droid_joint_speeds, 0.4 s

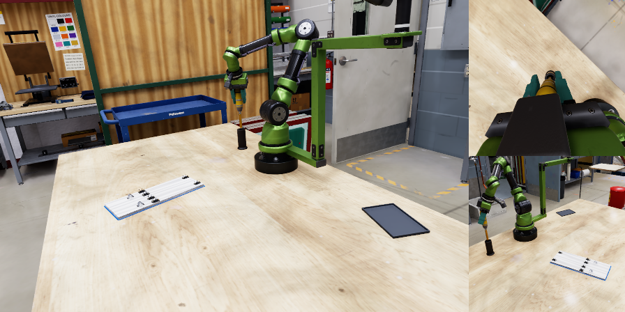R joints 6 -33 -51 130 -77 86 65, -5 -301 227, -25 -33 -91, -79 61 0, 33. Camera 621 1013 473, -38 -86 -33, -90 43 -8

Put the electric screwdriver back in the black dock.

[-0.15, 0.09, -0.32, 0.25, -0.04, -0.42, 0.38, 1.00]
